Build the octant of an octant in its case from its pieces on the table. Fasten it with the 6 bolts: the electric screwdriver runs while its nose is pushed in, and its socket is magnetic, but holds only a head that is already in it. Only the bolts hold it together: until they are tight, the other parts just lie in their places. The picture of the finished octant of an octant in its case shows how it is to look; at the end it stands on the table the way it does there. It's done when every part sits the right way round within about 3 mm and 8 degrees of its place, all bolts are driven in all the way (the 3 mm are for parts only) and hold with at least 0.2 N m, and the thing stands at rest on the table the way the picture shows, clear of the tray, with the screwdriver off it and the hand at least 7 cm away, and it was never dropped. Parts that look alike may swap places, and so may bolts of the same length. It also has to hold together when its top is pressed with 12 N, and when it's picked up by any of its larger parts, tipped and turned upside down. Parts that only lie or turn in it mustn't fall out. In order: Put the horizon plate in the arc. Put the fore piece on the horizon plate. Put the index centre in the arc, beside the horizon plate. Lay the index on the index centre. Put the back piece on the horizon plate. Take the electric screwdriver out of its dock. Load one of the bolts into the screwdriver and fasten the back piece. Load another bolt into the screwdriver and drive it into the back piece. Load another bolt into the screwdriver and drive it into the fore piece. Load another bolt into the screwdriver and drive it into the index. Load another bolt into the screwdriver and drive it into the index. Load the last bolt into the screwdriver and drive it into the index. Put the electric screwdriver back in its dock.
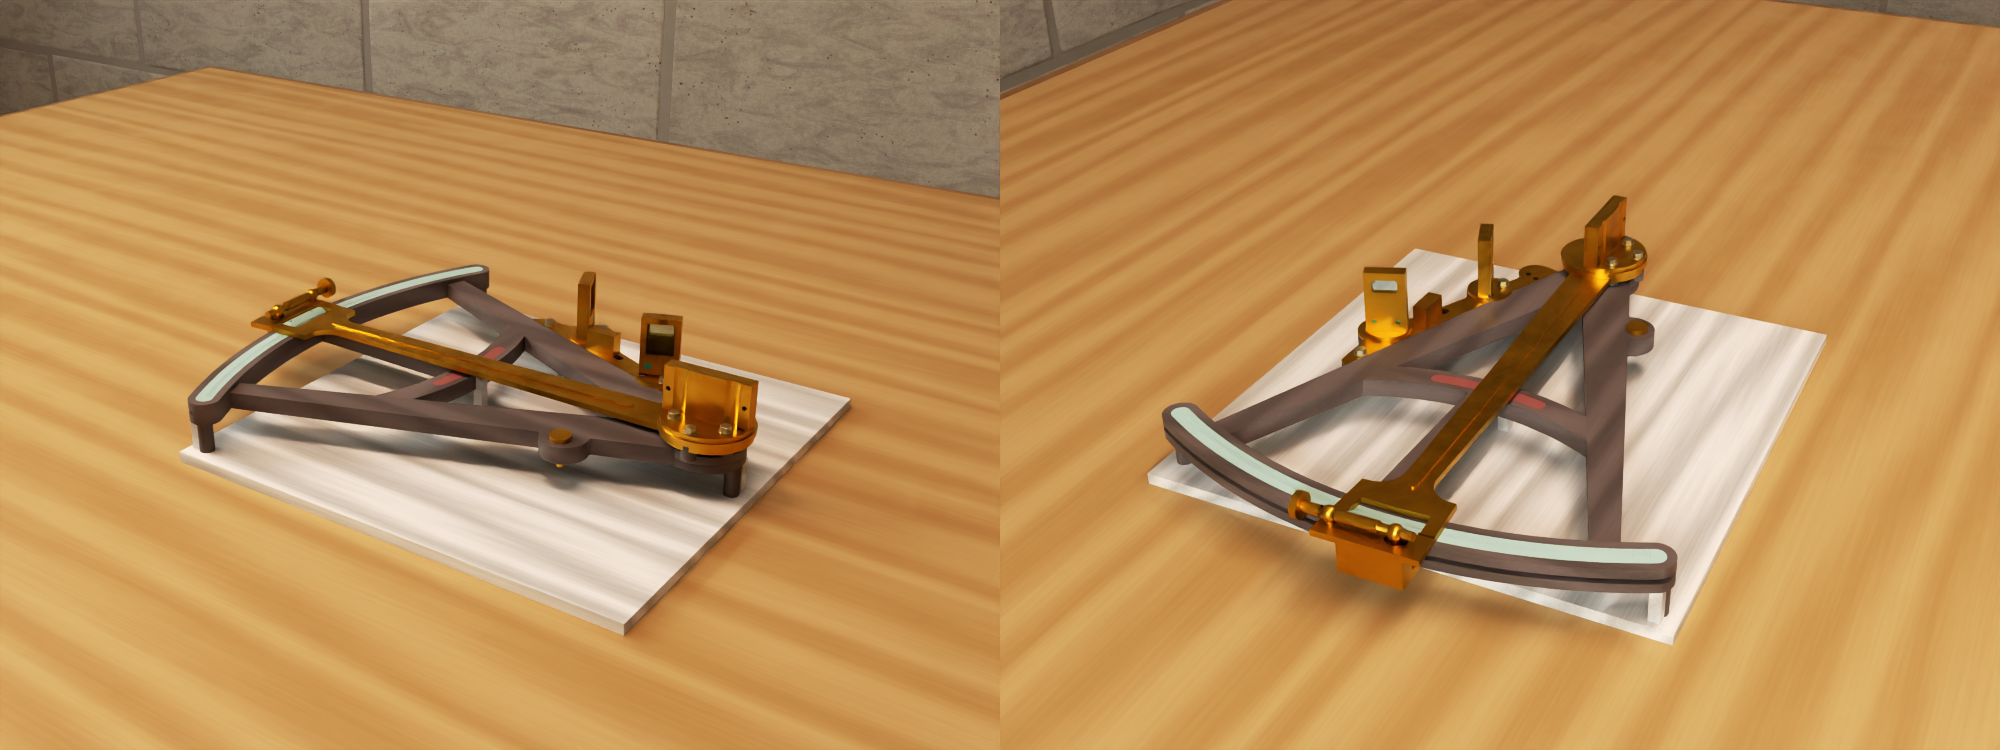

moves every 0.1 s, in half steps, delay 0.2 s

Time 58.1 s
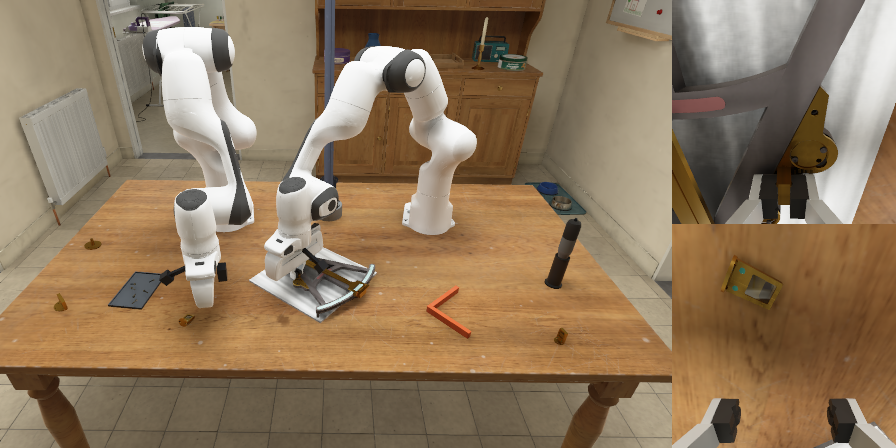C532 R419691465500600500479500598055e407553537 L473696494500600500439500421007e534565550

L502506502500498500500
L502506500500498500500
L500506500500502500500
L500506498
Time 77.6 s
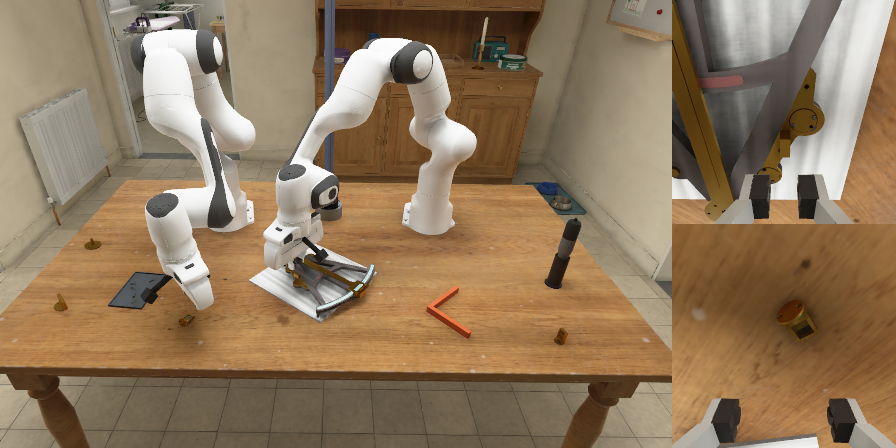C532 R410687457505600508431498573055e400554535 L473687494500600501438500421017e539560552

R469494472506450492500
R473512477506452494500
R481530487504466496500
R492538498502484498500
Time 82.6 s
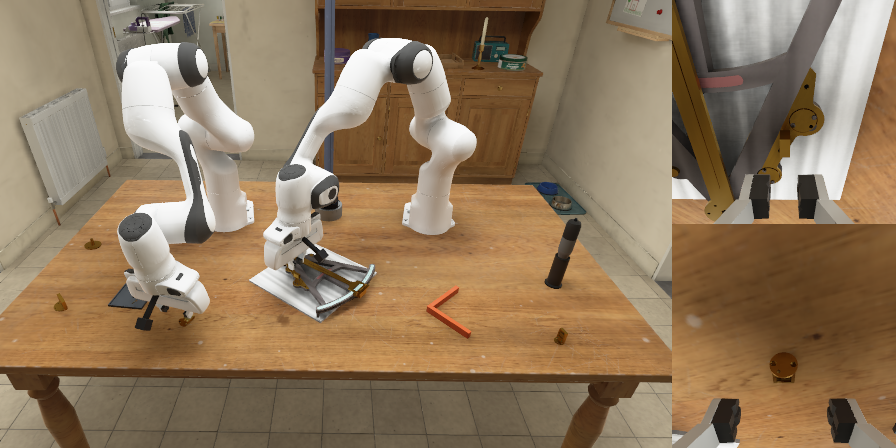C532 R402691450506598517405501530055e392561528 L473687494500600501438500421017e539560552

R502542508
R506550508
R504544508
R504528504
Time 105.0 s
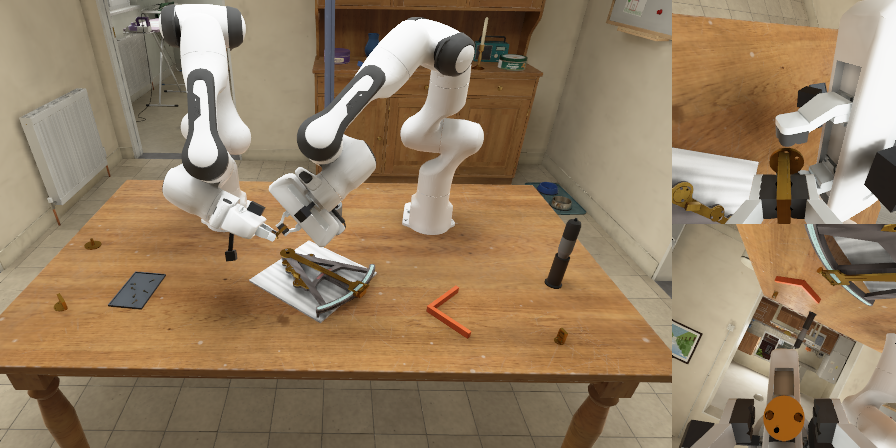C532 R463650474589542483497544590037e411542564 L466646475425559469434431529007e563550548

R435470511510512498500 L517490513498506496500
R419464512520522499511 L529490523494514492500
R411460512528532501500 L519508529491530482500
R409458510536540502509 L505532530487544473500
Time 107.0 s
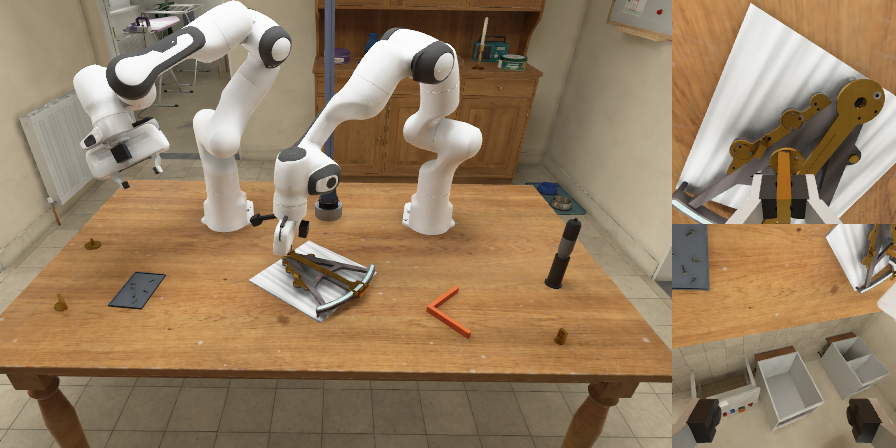C532 R374625502542584465591461515080e443551593 L467678501494600503519499598007e551555546

R407500560538540502500 L502548504
R407502562538540502500e466482448 L498536504
R405506561540542502500 L500520502
R405508561540542502500
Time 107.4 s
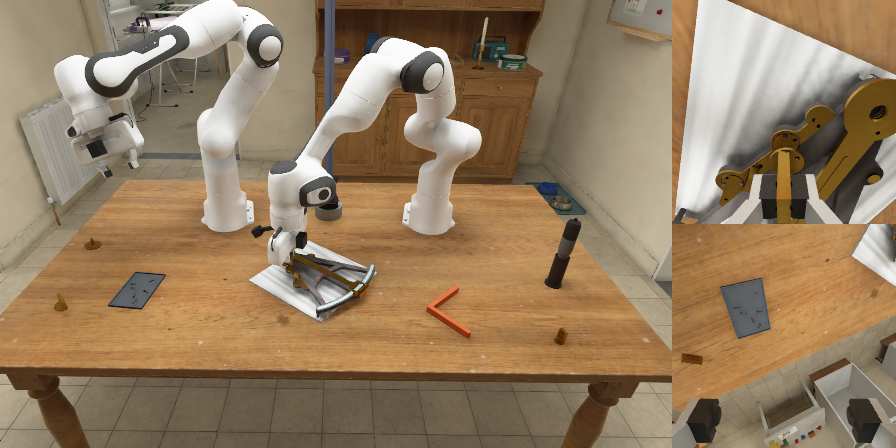C532 R355626515533592478590462477080e441549584 L467689503500600500529500596007e545561543

R407506564538540500500
R411504564538540502500e434482463
R413502564538540502500
R415502562538540502500
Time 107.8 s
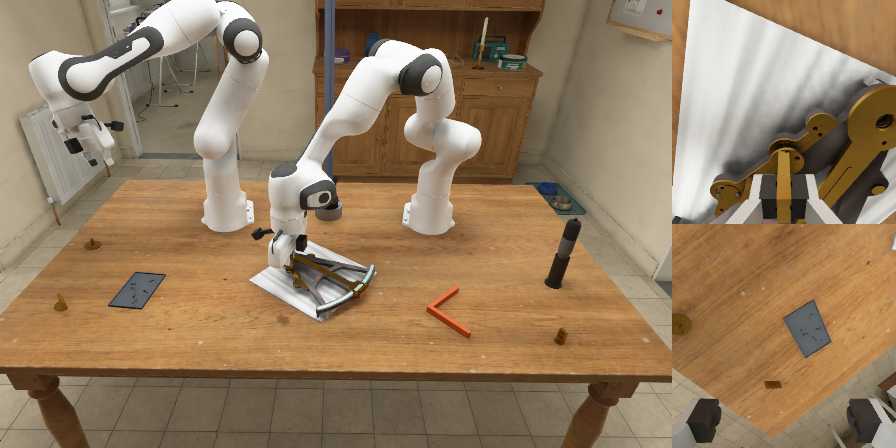C532 R336627528529596495577474442080e430545574 L467691503500600500528500596007e543562542

R419502558534538502500
R430502547530532501500
R448502532522522501500
R467504518514512501500
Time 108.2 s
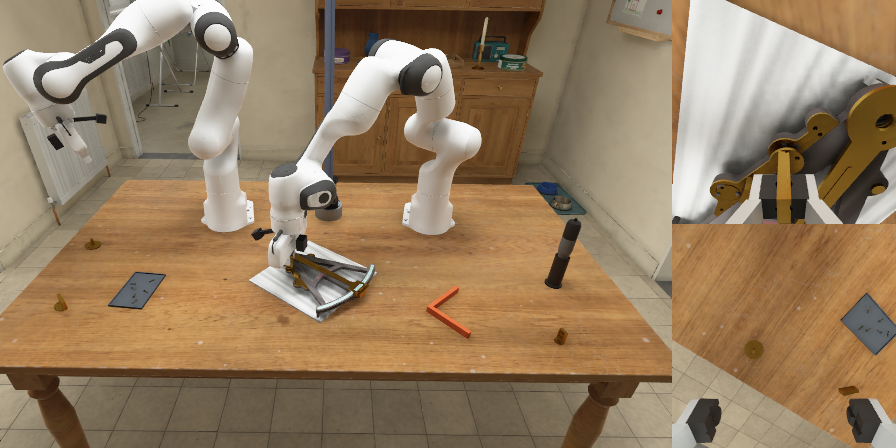C532 R319627541529595511556493418080e415542570 L467691503500600500528500596007e544562542

R486502507
hold
R498500500
R498502500500500500500
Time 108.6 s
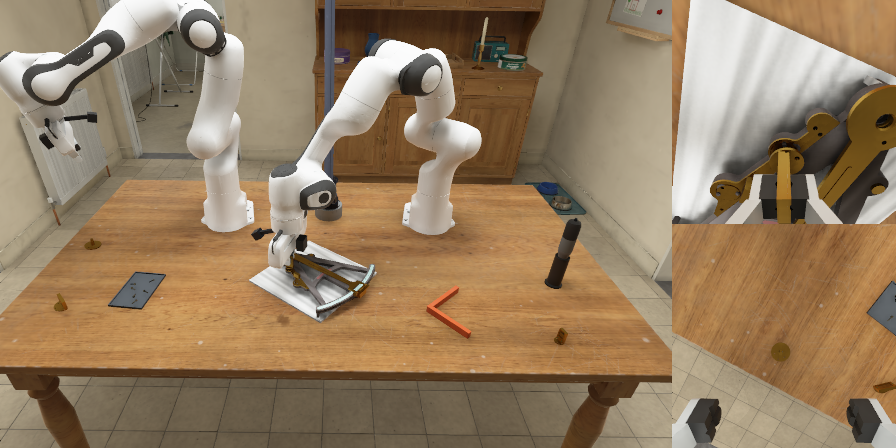C532 R313627544530594517549500413080e406541570 L467691503500600500528500596007e544562542

R500500500
hold
hold
hold
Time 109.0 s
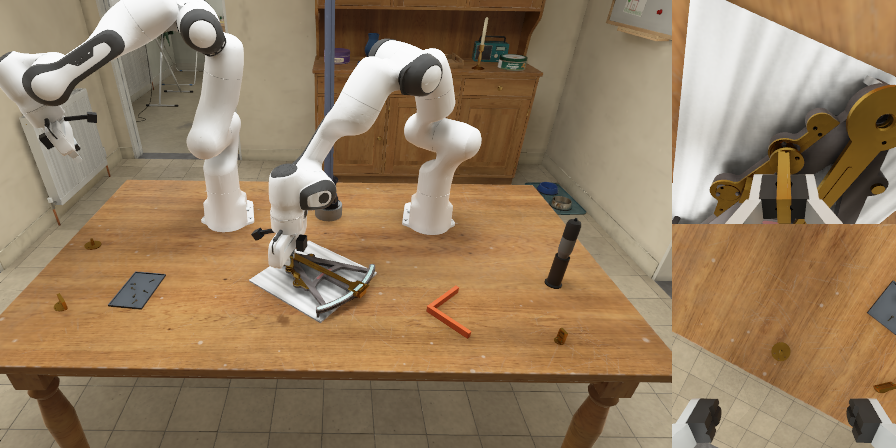C532 R313627545530594517549500413080e406541570 L467691503500600500528500596007e543562542

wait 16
L498500498
L498502498500502500500
L498504498
L500506500
L500504500
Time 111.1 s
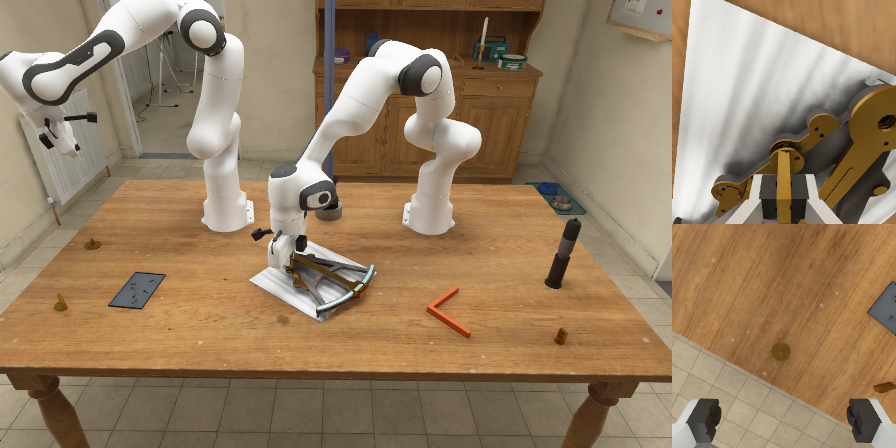C532 R313627544530594517549500413080e406541570 L467691503500600500529500596007e543562542

L500504500
L500502498
L500502498
L498502500
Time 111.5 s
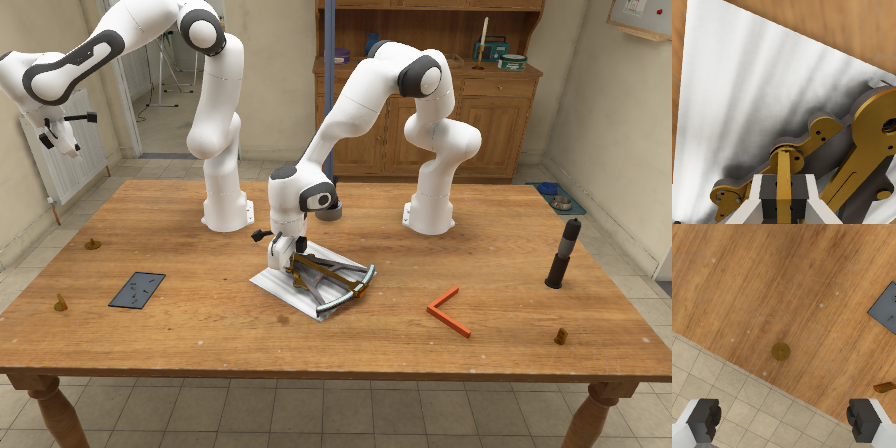C532 R313627544530594517549500413080e406541570 L467692503500600500529500596007e543563542

L498502502
L500502502
L502502502
L502502500
L500502500
hold
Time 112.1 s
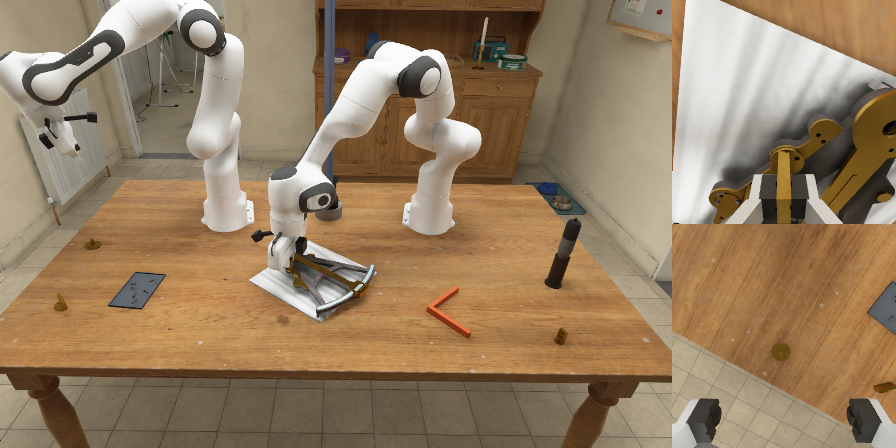C532 R313627544530594517549500413080e406541570 L467693503500600500529500596007e543563542

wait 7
L500502500500500500509
hold
hold
hold
L500494498
L500482498
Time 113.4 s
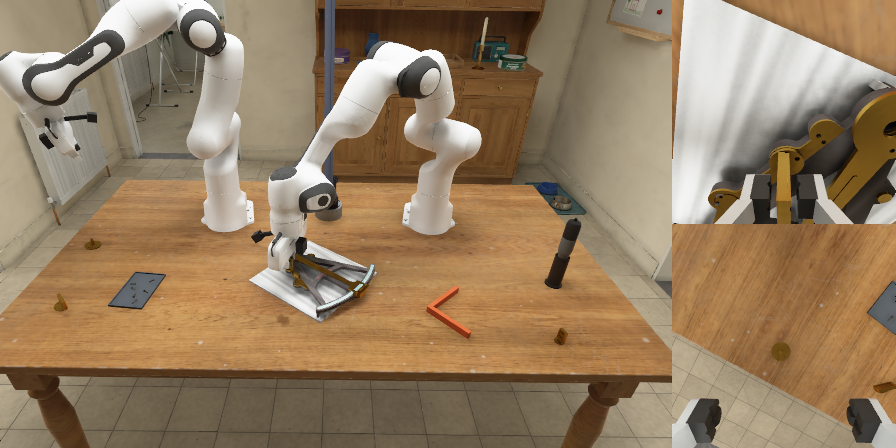C532 R313627544530594517549500413080e406541570 L467693503500600500529500596016e543563541

L500468498
L500462500
L502464500
L502472502
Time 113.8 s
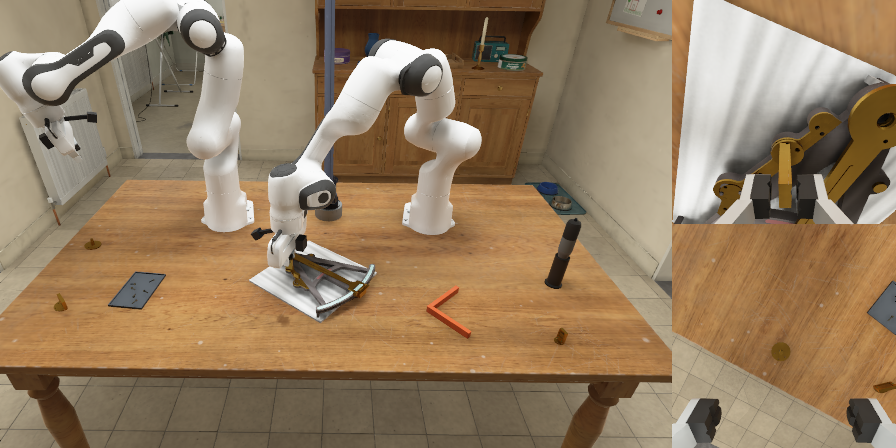C532 R313627544530594517549500413080e406541570 L467690503500600500529500596016e544561543

L502482502
hold
hold
hold
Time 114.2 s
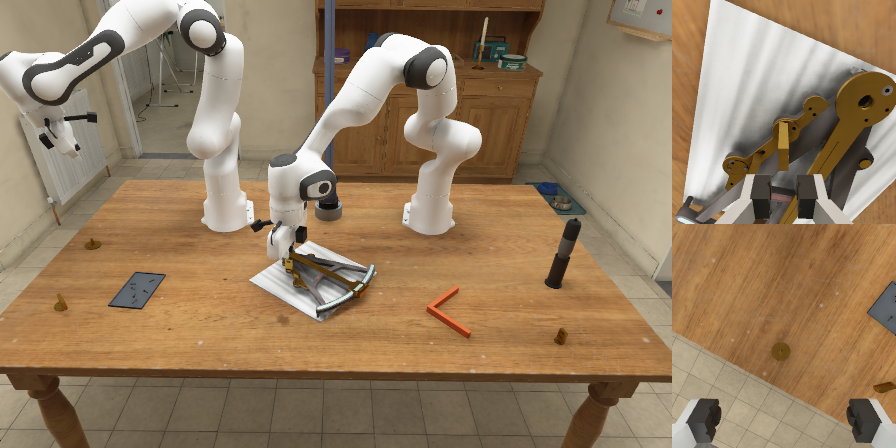C532 R313627545530594517549500413080e406541570 L467683503500600500529500596016e547558545

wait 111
R500502500500500500497
R498512498498492502500
R496528498496484504491
R494552498494472506500
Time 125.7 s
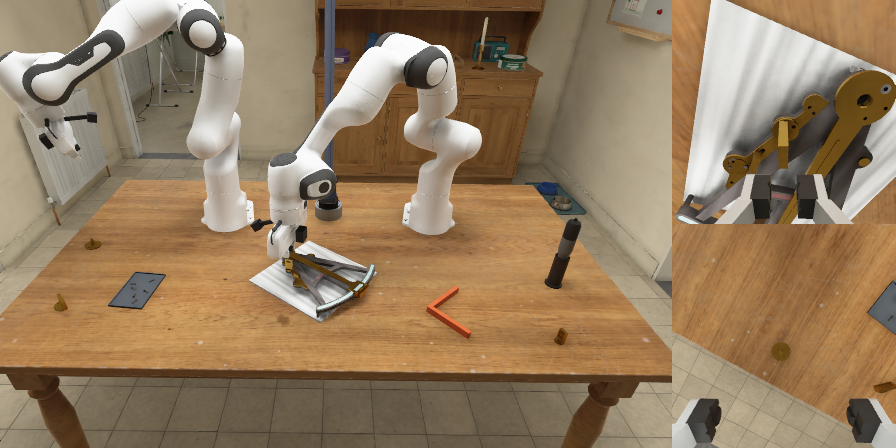C532 R313627544529594517550500413077e406541570 L467683503500600500529500596016e547558545

R490572496490460508493e492500496
R488582493488452509500
R486584495485450511493
R484586497485450513500
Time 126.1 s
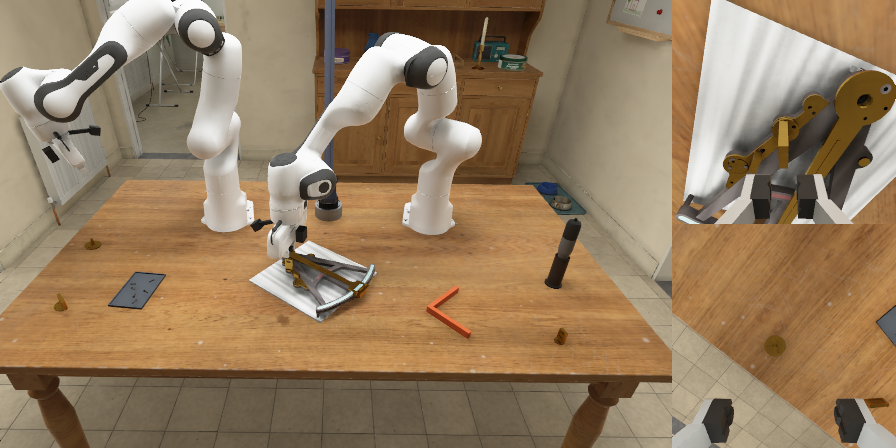C532 R311639544522596517569497427064e404541570 L467683503500600500529500596016e547558545

R484588495485448513494
R484590495485448513500
R486592495485448513493
R486590493485450513500
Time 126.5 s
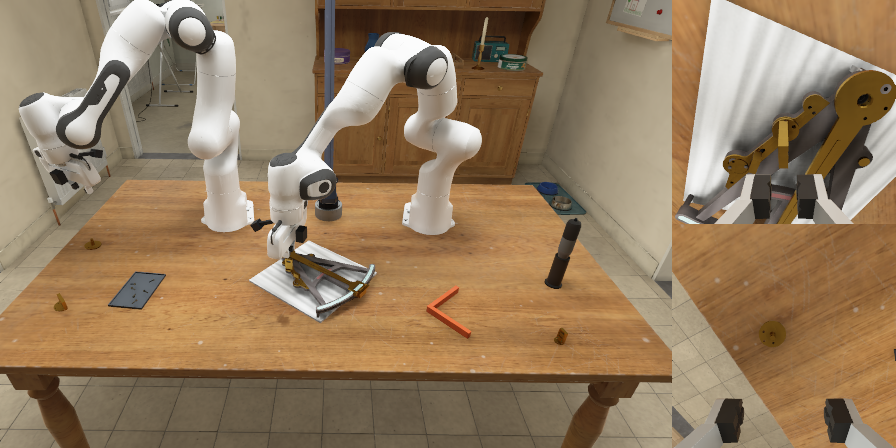C532 R308658543509599513591498458051e398541571 L467683503500600500529500596016e547558545

R486590491485450511497
R486590495488456509500
R488590497490466510500
R492576498492480506500e415536520
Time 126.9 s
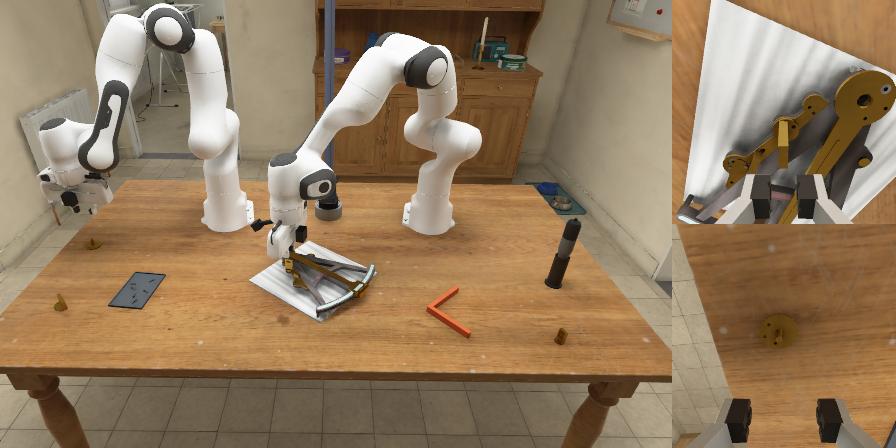C532 R304676542498600504600502494041e382543574 L467683503500600500529500596016e547558545

R496556500496492504500
R496530502
R498512502500500500503
hold
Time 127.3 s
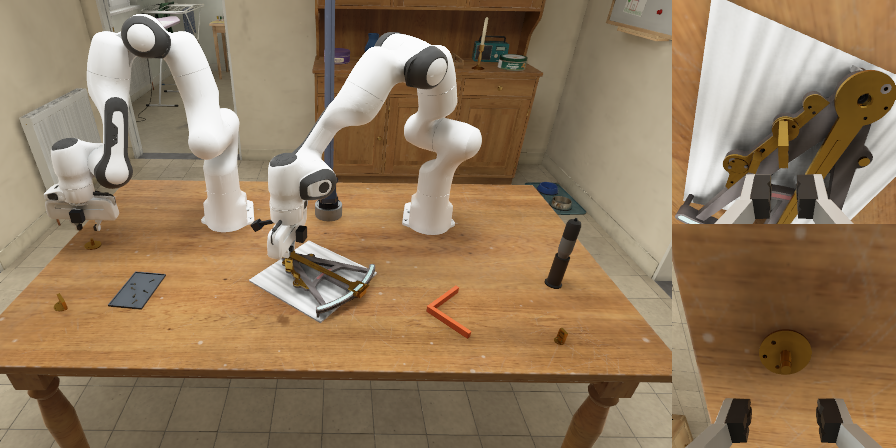C532 R303691541494600500600506507041e365550577 L467683503500600500529500596016e547558545

hold
L500500500
R502500500500500500496
hold
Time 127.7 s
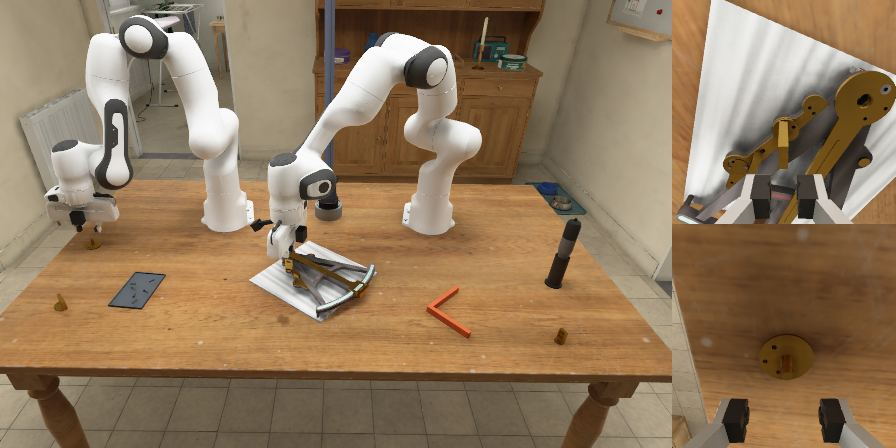C532 R303691542494600500600506507044e364551577 L467683503500600500529500596016e547558545

R500500500
hold
hold
hold
hold
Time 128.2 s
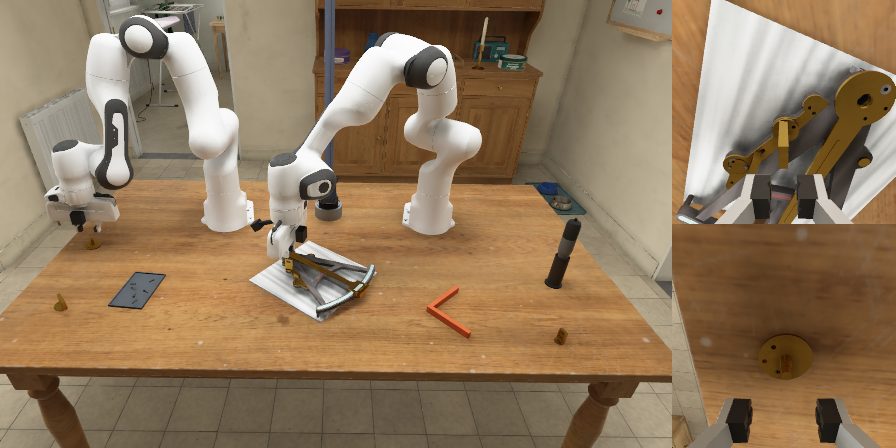C532 R303691542494600500600506507040e364551577 L467683503500600500529500596016e547558545

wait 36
R500500500500500502490
R500508498498508502500
R502520496498518502484
R502538498500522502500
R500550498500518502500
R500548500
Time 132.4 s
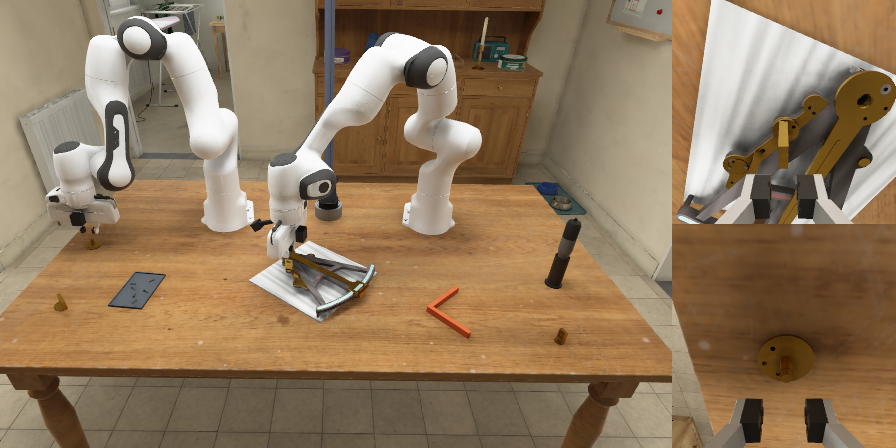C532 R303693541493600500600507500024e362552576 L467683503500600500529500596016e547558545

R500532500
R500518500
R500512500500500500500
R498506498
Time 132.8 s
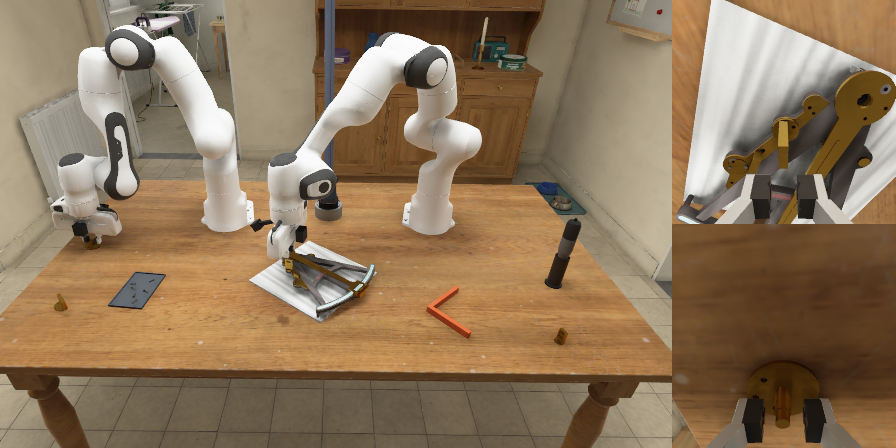C532 R303702541492600500599508492024e355557572 L467683503500600500529500596016e547558545

hold
hold
hold
hold
